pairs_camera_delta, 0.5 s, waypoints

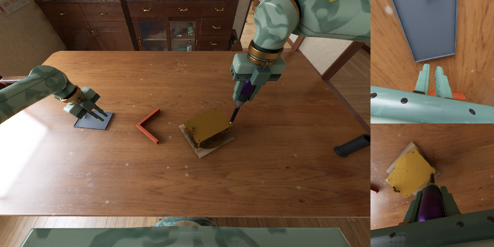R 175 -83 434, 0 57 82, 100 1 0, 34. L -353 -29 610, 28 50 82, 46 -82 34, 13. Base. Head 0 55. Camera 536, 0 -57 -82

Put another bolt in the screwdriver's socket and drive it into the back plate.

R: position x=+0 y=+3 z=+4 rotation rx=+0.0 ry=+0.2 rz=+0.1 grip=-34 | L: position x=-90 y=-9 z=+22 rotation rx=-1.8 ry=-7.5 rz=+17.4 | base forward=+0 left=+0 turn_left=+0.0
